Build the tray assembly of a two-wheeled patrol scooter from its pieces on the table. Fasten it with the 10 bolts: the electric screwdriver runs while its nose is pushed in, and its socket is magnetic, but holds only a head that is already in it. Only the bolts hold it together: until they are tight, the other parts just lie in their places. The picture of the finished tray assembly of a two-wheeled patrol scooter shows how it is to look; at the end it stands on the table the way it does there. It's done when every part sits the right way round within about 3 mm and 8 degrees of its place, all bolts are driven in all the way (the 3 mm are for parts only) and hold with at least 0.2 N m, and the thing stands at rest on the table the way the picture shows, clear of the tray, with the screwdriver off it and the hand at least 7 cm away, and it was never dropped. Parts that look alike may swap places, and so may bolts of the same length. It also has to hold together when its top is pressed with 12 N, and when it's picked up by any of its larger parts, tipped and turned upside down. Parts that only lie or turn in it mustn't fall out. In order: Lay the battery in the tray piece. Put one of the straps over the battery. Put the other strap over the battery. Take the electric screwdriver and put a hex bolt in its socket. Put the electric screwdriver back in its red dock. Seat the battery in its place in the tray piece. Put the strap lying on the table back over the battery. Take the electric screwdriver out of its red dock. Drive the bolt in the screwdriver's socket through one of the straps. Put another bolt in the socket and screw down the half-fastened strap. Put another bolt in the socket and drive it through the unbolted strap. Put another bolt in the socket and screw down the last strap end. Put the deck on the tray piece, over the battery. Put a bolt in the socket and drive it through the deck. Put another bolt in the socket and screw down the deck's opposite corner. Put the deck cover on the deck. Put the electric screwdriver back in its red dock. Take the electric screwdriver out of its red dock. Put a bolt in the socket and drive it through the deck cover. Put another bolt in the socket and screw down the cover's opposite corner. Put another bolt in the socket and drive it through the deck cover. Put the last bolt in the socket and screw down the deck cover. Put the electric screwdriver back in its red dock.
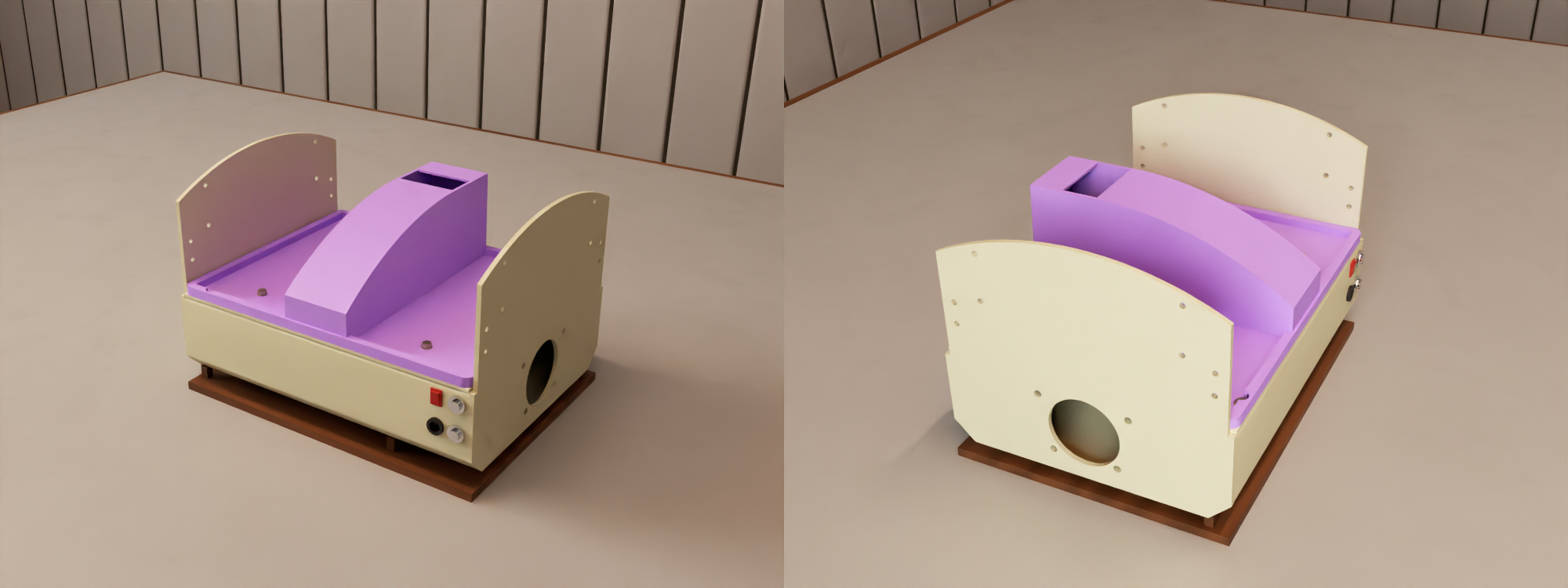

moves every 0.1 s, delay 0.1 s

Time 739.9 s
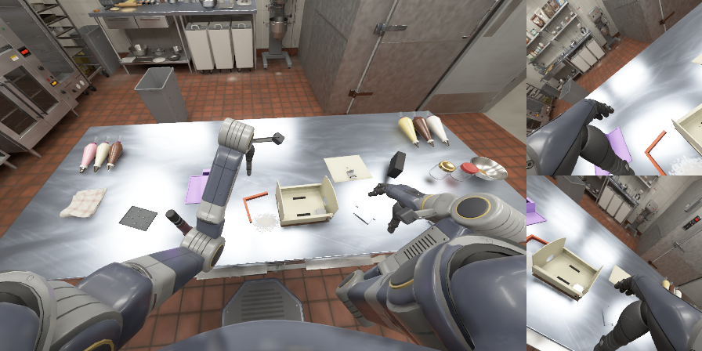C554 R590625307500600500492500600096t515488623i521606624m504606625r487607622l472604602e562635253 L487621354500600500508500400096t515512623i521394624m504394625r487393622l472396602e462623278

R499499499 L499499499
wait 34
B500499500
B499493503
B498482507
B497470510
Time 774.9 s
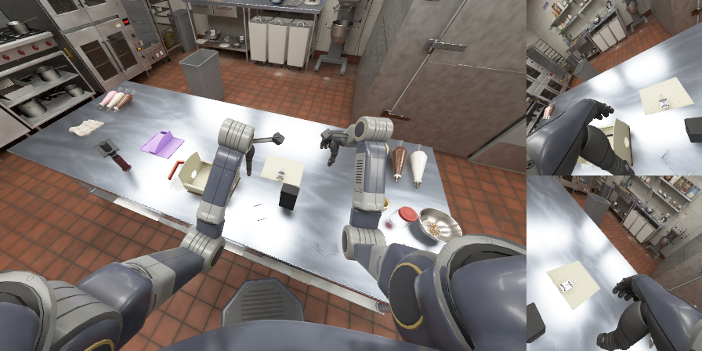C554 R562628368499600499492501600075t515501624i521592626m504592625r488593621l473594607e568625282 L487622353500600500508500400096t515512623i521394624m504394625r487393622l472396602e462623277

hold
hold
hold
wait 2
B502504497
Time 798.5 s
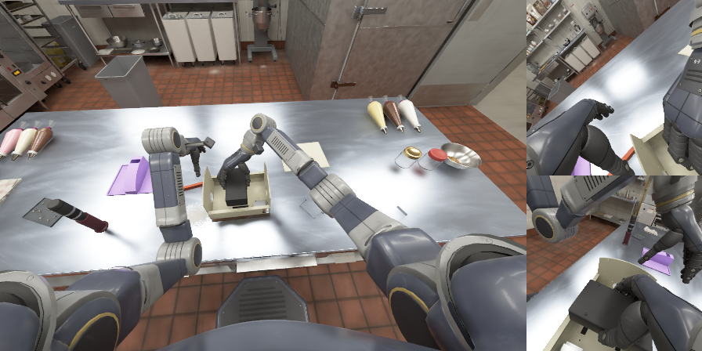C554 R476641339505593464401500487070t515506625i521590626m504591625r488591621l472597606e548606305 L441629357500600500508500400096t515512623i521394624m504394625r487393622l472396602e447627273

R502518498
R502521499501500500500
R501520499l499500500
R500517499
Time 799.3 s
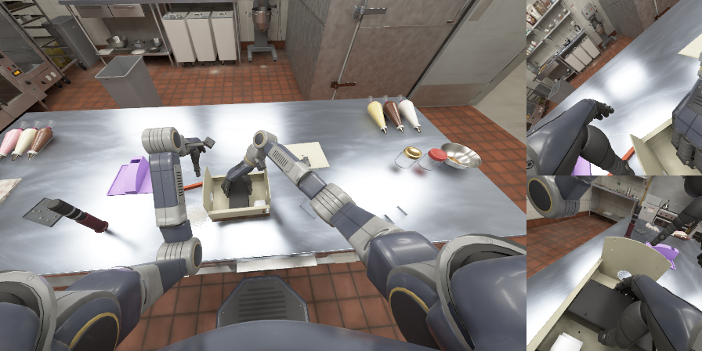C554 R476656339504594466401499487070t516506625i521590626m504591625r488590621l472596607e547610302 L441629357500600500508500400096t515512623i521394624m504394625r487393622l472396602e447627273

hold
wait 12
Ri500480500
hold
hold
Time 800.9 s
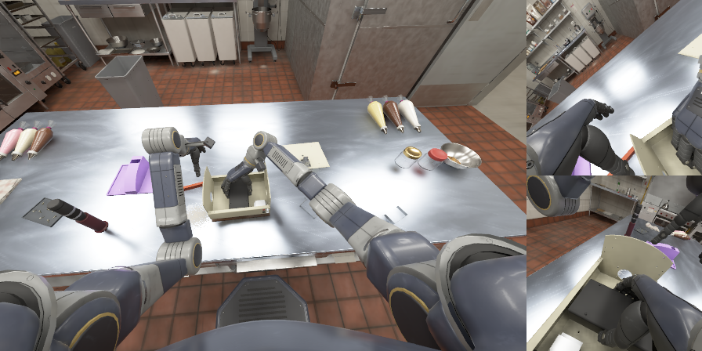C554 R476657339504594467401499487070t516506625i521591626m504591625r488590621l472596607e547610302 L441629357500600500508500400096t515512623i521394624m504394625r487393622l472396602e447627273

Rt501536494
Rl500501499
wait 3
Rl499501500
hold
Rl499502499
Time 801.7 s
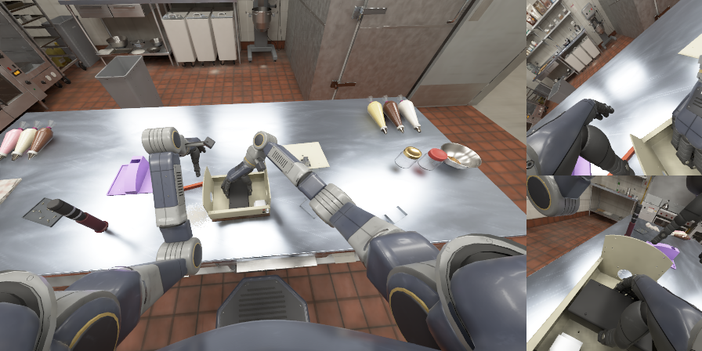C554 R476657339504594467401499487070t516506625i521591626m504591625r488590621l472596606e547610302 L441629357500600500508500400096t515512623i521394624m504394625r487393622l472396602e447627273

Rr500495500l500498501
Rl500499500
Rl500501500
Rl500499501
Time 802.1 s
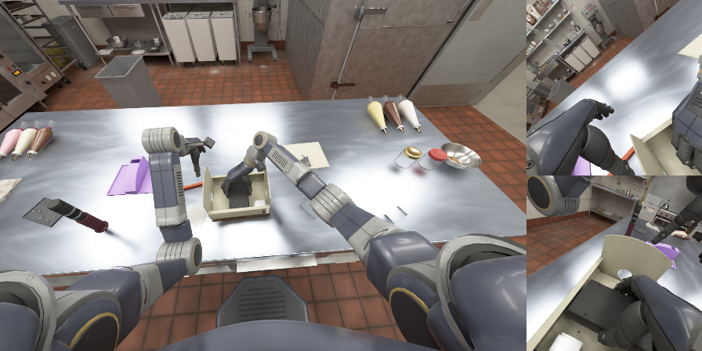C554 R476657339504594467401499487070t516506625i521590626m504591625r488590621l472596607e547610302 L441629357500600500508500400096t515512623i521394624m504394625r487393622l472396602e447627273

Rt500536494l500498501
R501498499501499500500l500499500
R500499499502498499500l500501500
R500499499502499498500l500499500
R500500499
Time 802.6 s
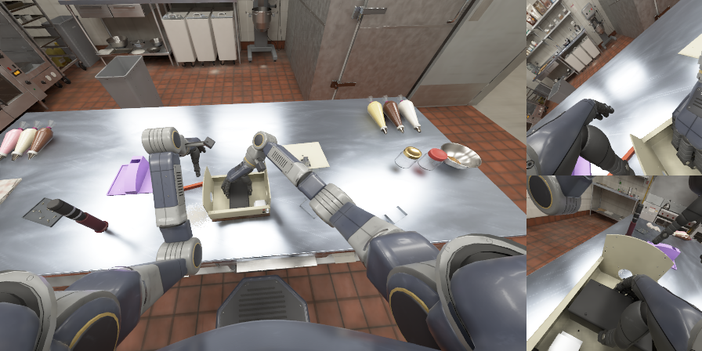C554 R476657339505595468401501485069t515506625i521590626m504591625r488590621l472595607e547610303 L441629357500600500508500400096t515512623i521394624m504394625r487393622l472396602e447627273

R500500499l500502499
R500500499l500494502
hold
R501499499
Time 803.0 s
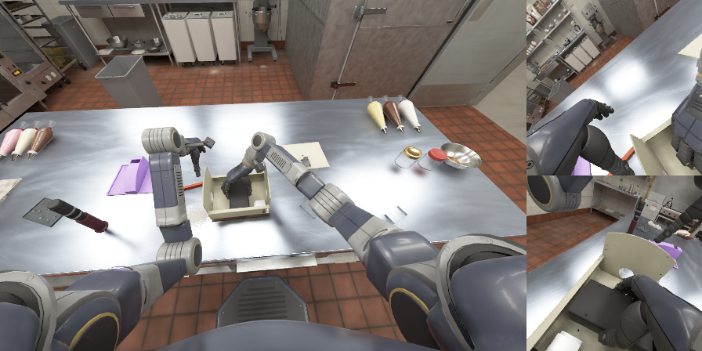C554 R476658339506595468401501485070t515506625i521590626m504591625r488591621l472593608e547610303 L441629357500600500508500400096t515512623i521394624m504394625r487393622l472396602e447627273

Ri499480499l500499501
hold
Rl500498501
Rl501500500
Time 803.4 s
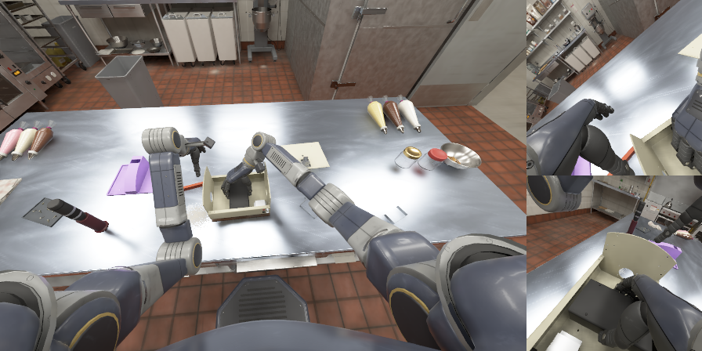C554 R476658339506595469401501485069t515506625i521590626m504591625r488590621l472593608e547610303 L441629357500600500508500400096t515512623i521394624m504394625r487393622l472396602e447627273

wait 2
Rl500499500
hold
Rl499501500
Rl499497501
Rl500494502
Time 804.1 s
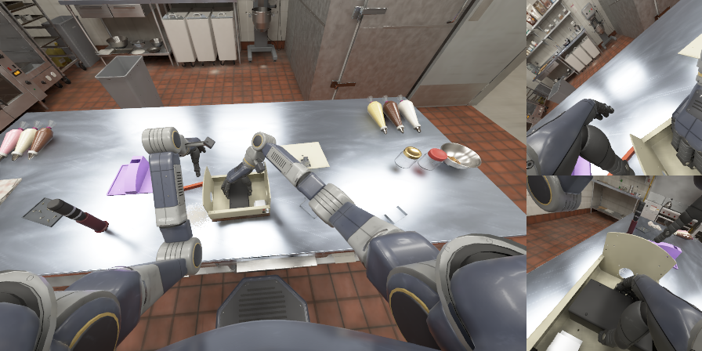C554 R476658339506595468401501486069t515506625i521590626m504591625r488591621l472592608e547610302 L441629357500600500508500400096t515512623i521394624m504394625r487393622l472396602e447627273

Rl500495502
Rl500498501
hold
Rl501500500
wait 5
Rl499500500
hold
hold
Rl500499500
hold
hold
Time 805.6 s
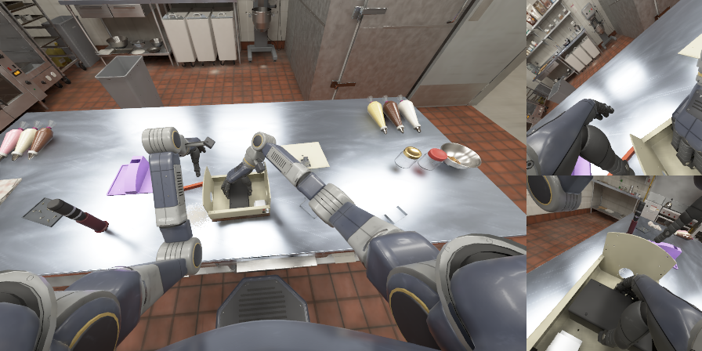C554 R476658339506595469401501485069t516506625i520590626m504590625r488590621l472593608e547610302 L441629357500600500508500400096t515512623i521394624m504394625r487393622l472396602e447627273

Rl500498501
R500500499t500533496i500482500m500492500
Rt499515500i500492501m500496500r500498500l500499500
Rt500499500i500501500m500501500r500501500l500501500
Rt500499500i500502500m500502500r500502500l500502499
Rt500498500i500503500m500503500r500504500l500504498
Rt500498500i500504500m500504500r500505500l499505498
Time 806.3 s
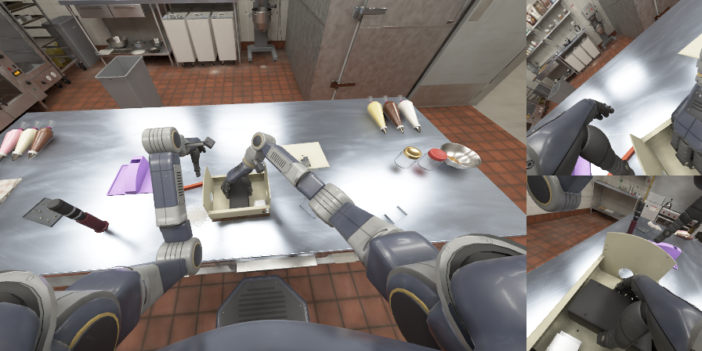C554 R476658339505595469401501485074t516502625i521592626m504592625r487591621l473593608e547610303 L441629357500600500508500400096t515512623i521394624m504394625r487393622l472396602e447627273

R501500498t499492500i500507500m500506500r500506500l499507497
Rt499494500i500504500m500504500l499507497
Ri500500499l500502499
hold
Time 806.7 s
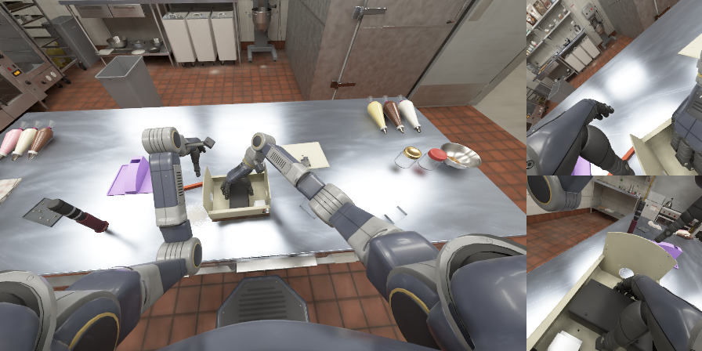C554 R476658339506595469401501486087t515496625i521598626m504597625r487598621l472600605e547610302 L441629357500600500508500400096t515512623i521394624m504394625r487393622l472396602e447627273

Rt500501500l500498501
Ri500501500
hold
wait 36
R500496499 L500493499501500500500
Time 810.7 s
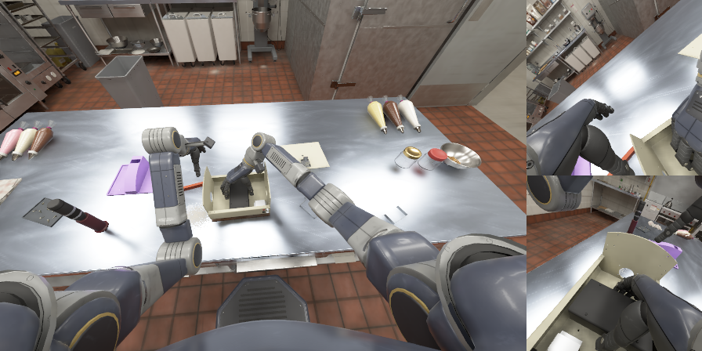C554 R476658339506595469401501486086t515497625i521597625m504597625r487598621l472598606e547610303 L441629357500600500508500400096t515512623i521394624m504394625r487393622l472396602e447627273

R500490499 L499484500502500500500
R501481499e504494506 L498475500504500500500
R502471498 L498468498505500500500
R505462498500501500500 L499468498505500501500
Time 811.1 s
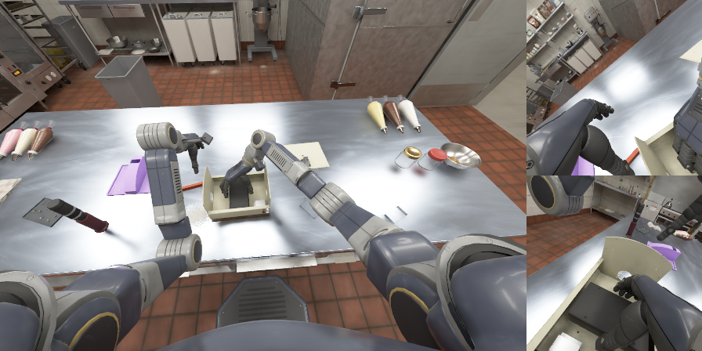C554 R476652339506595469401501485086t515497625i521597625m504597625r487598621l472598606e549608304 L440621358500600504508504400096t515512623i521394624m504394625r487393622l472396602e447625277

R509457498501504500500 L500473498504500501500
R514455498501508500500 L500483498
R519456497502511500500 L500493499
R524457499503515500500
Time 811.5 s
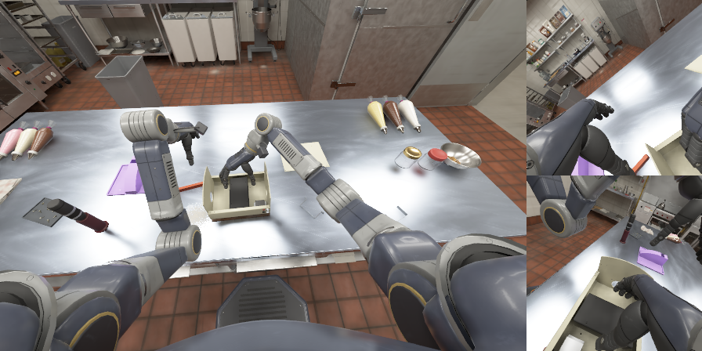C554 R481633339503595470400501494086t515497625i521597625m504597625r487598621l472598606e555608304 L440611357499600509508509401096t515512623i521394624m504394625r487393622l472396602e447623280

R527459501503518500500
R531466501503522500500e525504493
R538475501505527499500
R544485501505530498500
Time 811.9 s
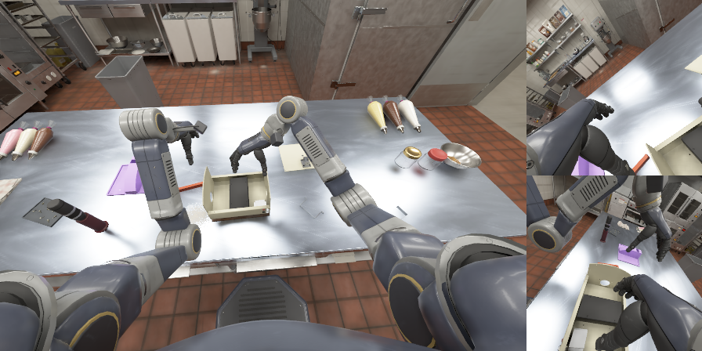C554 R493617340494597477403501526086t515497625i521597625m504597625r487598621l472598606e567612300 L440611357500600509508509401096t515512623i521394624m504394625r487393622l472396602e447623280

R547493501505532497500
R547498501505533496500
R545499502505534495500 L500499499
R545502502504533494500
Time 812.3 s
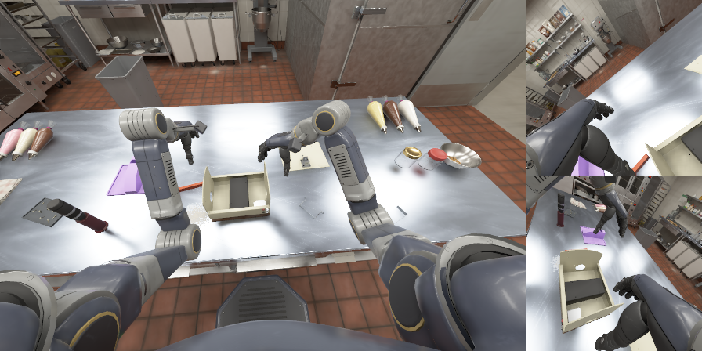C554 R514614341490599489429500570086t515497625i521597625m504597625r487598621l472598606e574619288 L440611358499600509508509401096t515512623i521394624m504394625r487393622l472396602e446623281

R545507501503532494500
R542516501503531494500
R536525502502528493500
R529527501501522494500
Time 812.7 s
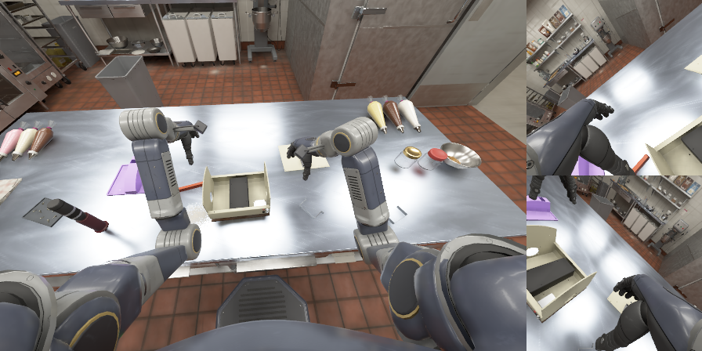C554 R533619343494600499471500596086t515497625i521597625m504597625r487598621l472598606e575626276 L440611358499600509508509401096t515512623i521394624m504394625r487393622l472396602e446623281

R522524500500516496500
R513517500500510497500
hold
hold
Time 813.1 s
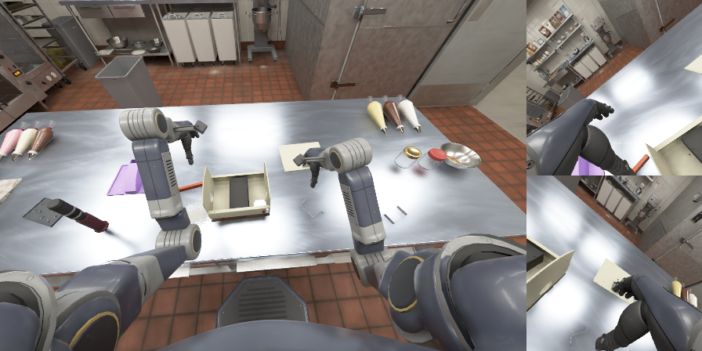C554 R542628344499600500492500600086t515497625i521597625m504597625r487598621l472598606e572630269 L440611358499600509508509401096t515512623i521394624m504394625r487393622l472396602e446623281

hold
hold
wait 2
R500500499 B498499500
B490493500
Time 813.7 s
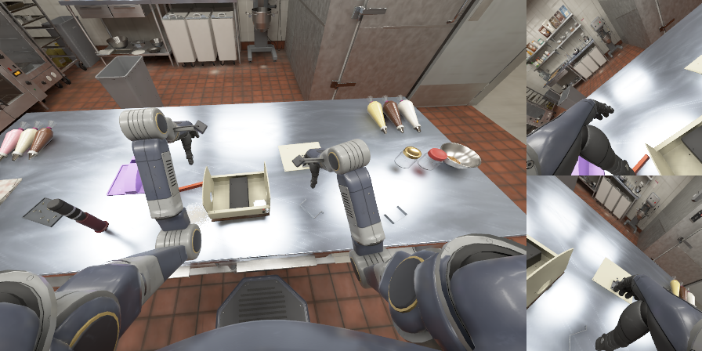C554 R542628344500600500492500600086t515497625i521597625m504597625r487598621l472598606e572630268 L440611358499600509508509401096t515512623i521394624m504394625r487393622l472396602e447623280

B478483500
B468476501
B465474501
B469478500
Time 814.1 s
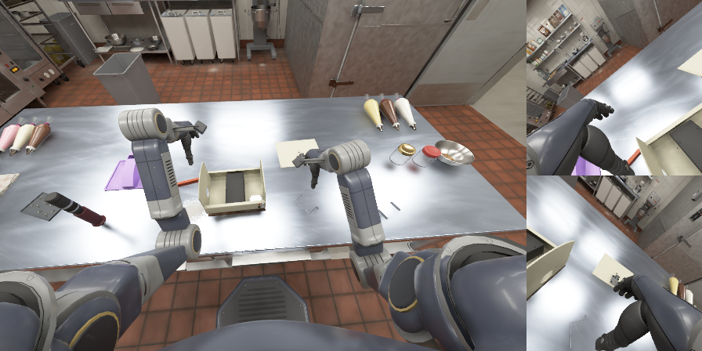C554 R542628343500600500492500600086t515497625i521597625m504597625r487598621l472598606e574630266 L440611357500600509507509401096t515512623i521394624m504394625r487393622l472396602e449623278

B480486500
hold
hold
hold
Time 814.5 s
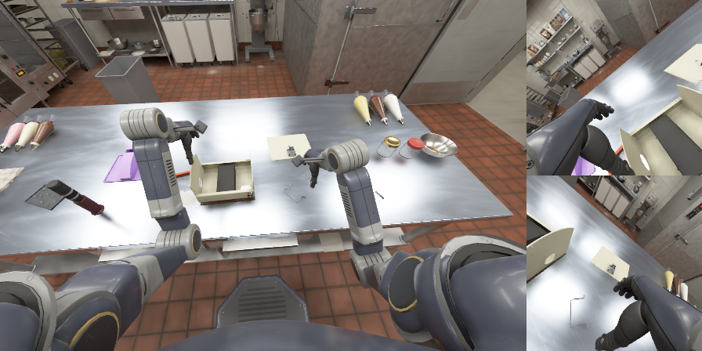C554 R541628345500600500492500600086t515497625i521597625m504597625r487598621l472598606e571630271 L439611358499600509508509401096t515512623i521394624m504394625r487393622l472396602e445623282

hold
hold
hold
hold
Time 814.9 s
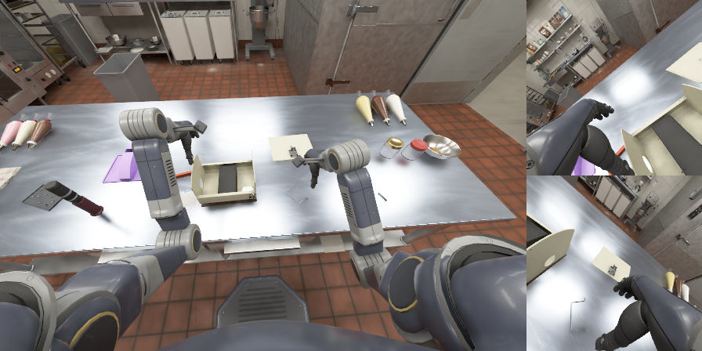C554 R542628344500600500492500600086t515497625i521597625m504597625r487598621l472598606e572630269 L440611358499600509508509401096t515512623i521394624m504394625r487393622l472396602e446623281

hold
hold
hold
hold
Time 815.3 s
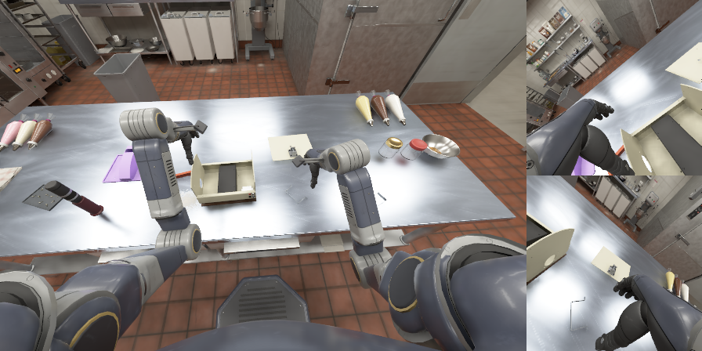C554 R542628344500600500492500600086t515497625i521597625m504597625r487598621l472598606e572630269 L440611358499600509508509401096t515512623i521394624m504394625r487393622l472396602e446623280

hold
hold
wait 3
Rt500499500i500501500m500494499r500498500
Rt500496500i498504500m501473492r500482498l501492503
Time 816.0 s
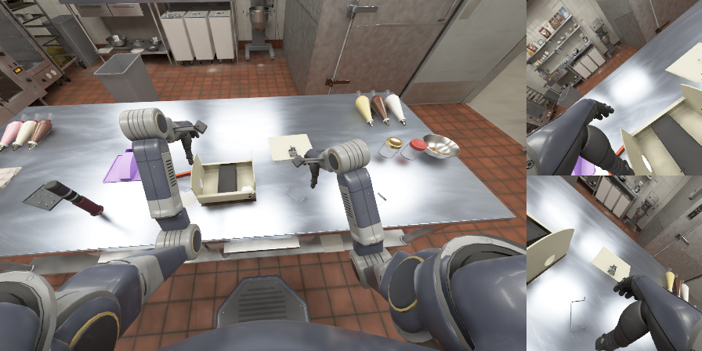C554 R542628344500600500492500600086t515496625i521597625m504597625r487598621l472598606e572630269 L440611358499600509508509401096t515512623i521394624m504394625r487393622l472396602e446623281

Rt500494499i496507499m501453471r501454483l503465502
Rt500493498i495506498m502457456r502447458l507444482
Ri498503499m499478463r502466452l505453458
Ri498502499r502488468l503478456
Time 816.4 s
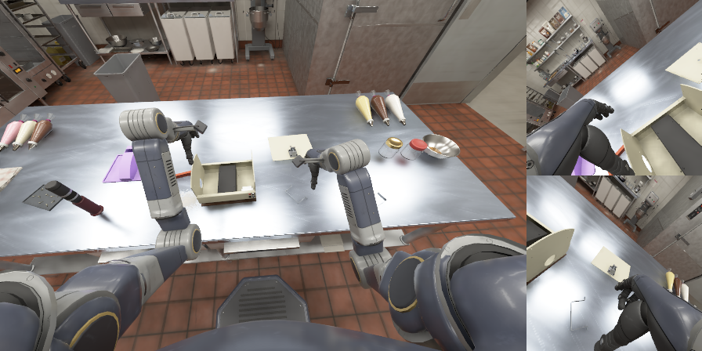C554 R542628344500600500492500600070t515490623i517603625m505547588r489544591l477548598e572630269 L440611358499600509508509401096t515512623i521394624m504394625r487393622l472396602e446623281

Ri499503499m501498493r501499488l500497475
Rm501498496l500501492
Rr500500496l501501496
Rr500501497l500501497
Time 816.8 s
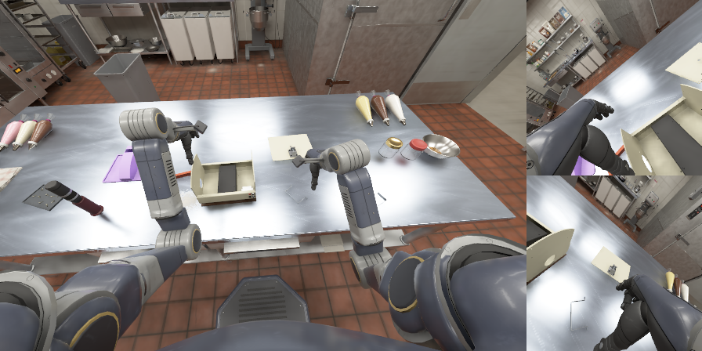C554 R542628344500600500492500600071t515488623i516605624m506544575r490540570l479538563e572630269 L440611358499600509508509401096t515512623i521394624m504394625r487393622l472396602e446623281

Rr500500498
Rr500500499
R496504498501496495500
R492510497502491490500
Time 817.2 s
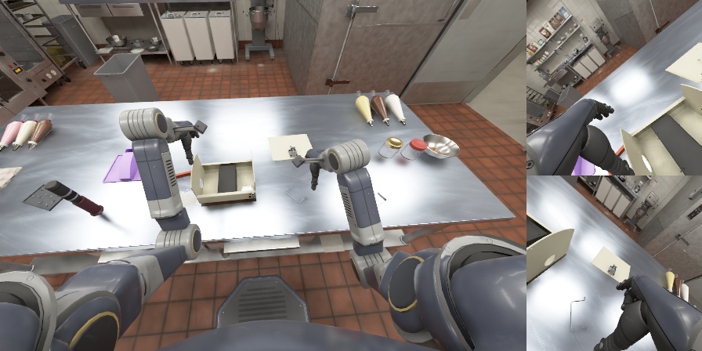C554 R541629344503600500489500599071t515488623i516606624m506543575r490540567l478539560e572630268 L440611358499600509508509401096t515512623i521394624m504394625r487393622l472396602e446623281

R487517495503485484500
R483523493505481479500t500503502i499498501
R482526492507480477500i499496501
R482527492509479478500
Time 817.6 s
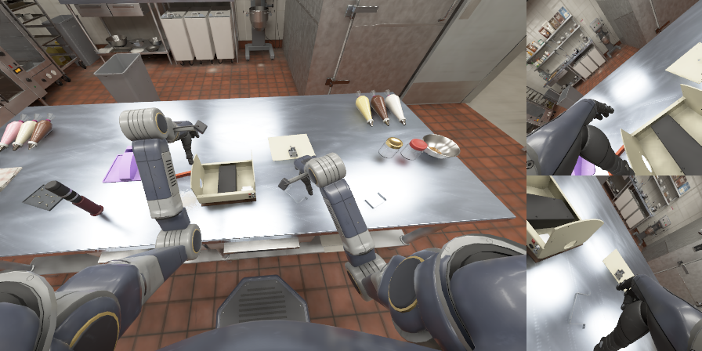C554 R536638342531594512463500593069t515489623i515603624m506543575r490540567l478539560e568633260 L440611358499600509508509401096t515512623i521394624m504394625r487393622l472396602e446623281

R485525492510481481500t500502501
R487520493510484485500
R487517494510485487500
R489516495509486488500
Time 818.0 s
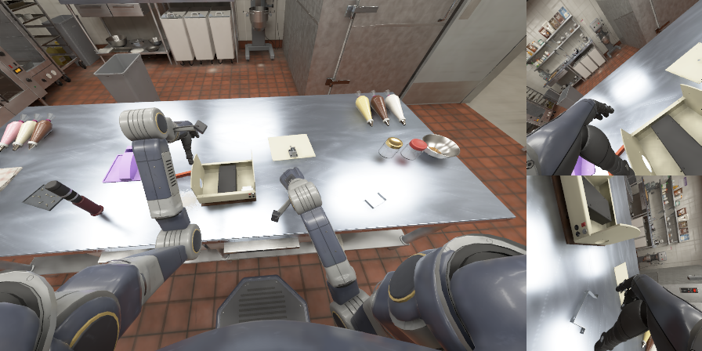C554 R530648340547581536440499580066t515492624i515602625m506543575r490540567l478539560e550636237 L440611358499600509508509401096t515512623i521394624m504394625r487393622l472396602e446623281

R491514496509489489500
R495509497506493493500
hold
hold
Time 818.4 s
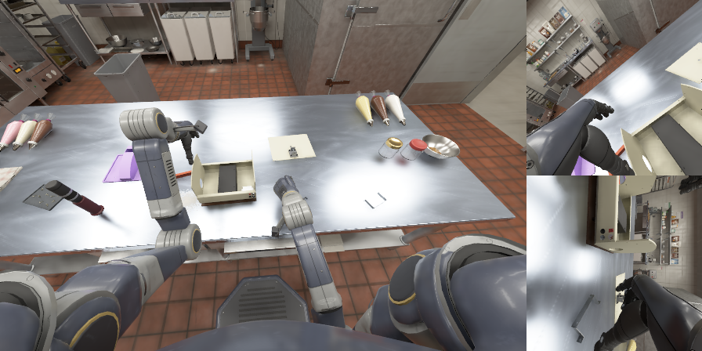C554 R528651340550572548431500573066t515491624i515602625m506543575r490540567l478539560e542633226 L440611358500600509508509401096t515512623i521394624m504394625r487393622l472396602e447623281

hold
hold
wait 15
R501501499
R503507502
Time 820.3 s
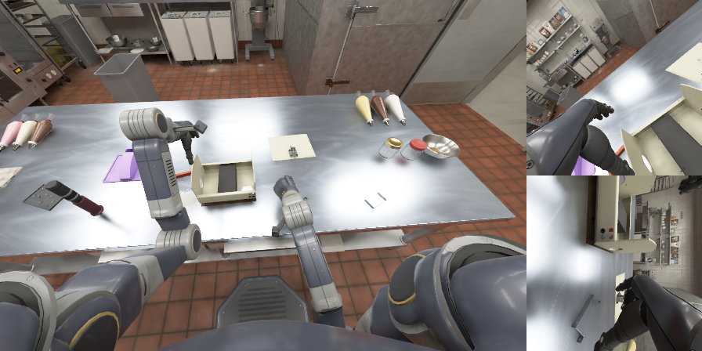C554 R528651340550572548431500573066t515491624i515602625m506543575r490540567l478539560e541633226 L440611358499600509508509401096t515512623i521394624m504394625r487393622l472396602e446623281

R506514504
R509520506
R510524506500501500500
R507522504
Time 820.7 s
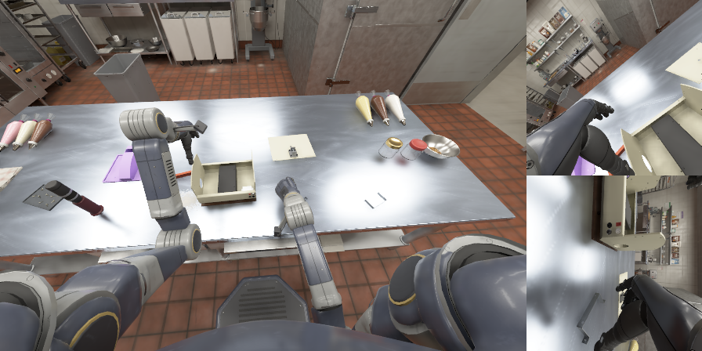C554 R531659342550572547432500573066t515491624i515602625m506543575r490540567l478539560e541633226 L440611358499600509508509401096t515512623i521394624m504394625r487393622l472396602e446623281

R504519501
R502516500
R501512499
R501506499
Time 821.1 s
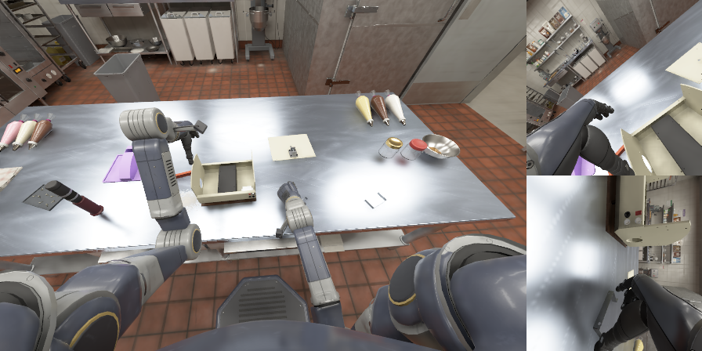C554 R532667343551572547432500573066t515491624i515602625m506543575r490540567l478539560e541632225 L440611358499600509508509401096t515512623i521394624m504394625r487393622l472396602e446623281

hold
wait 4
Rt500503500i500495500
Rt500505500i500494500
Ri500496500
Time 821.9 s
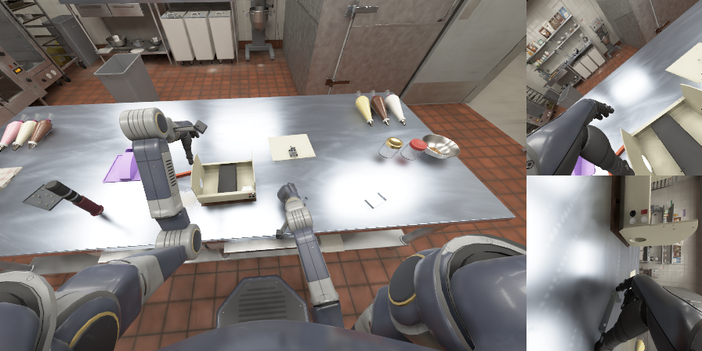C554 R532668343551572547432500573063t515492624i515598625m506543575r490540567l478539560e541632225 L440611358499600509508509401096t515512623i521394624m504394625r487393622l472396602e446623281

hold
hold
Ri500499500
Rt500502500i500495501
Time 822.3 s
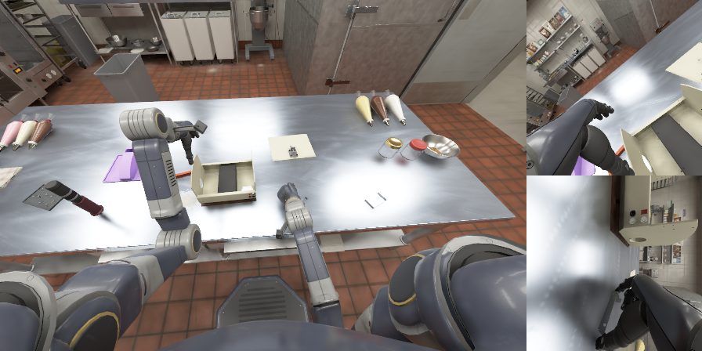C554 R532668343551572547432500573058t515497624i515596625m506543575r490540567l478539560e541632225 L440611358499600509508509401096t515512623i521394624m504394625r487393622l472396602e446623281

Rt500506500i500493500
Ri500494500
Rt500505500i500496500
Rt500507501i500493501m500500499r500500499l501500499
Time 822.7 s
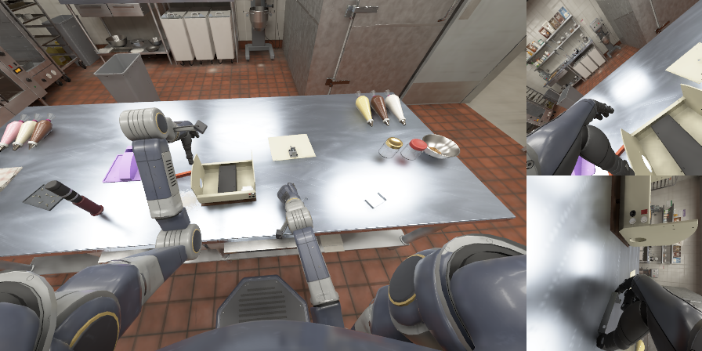C554 R532668343551572547432500573052t515500624i515591625m506543575r490540567l478539560e541632225 L440611358499600509508509401096t515512623i521394624m504394625r487393622l472396602e446623281

Rt501516501i501484501m500500497r500500497l501500497
Rt501525500i502475499
Rm500500497r500500497l501500497
Rm500500497r500500497l501500497
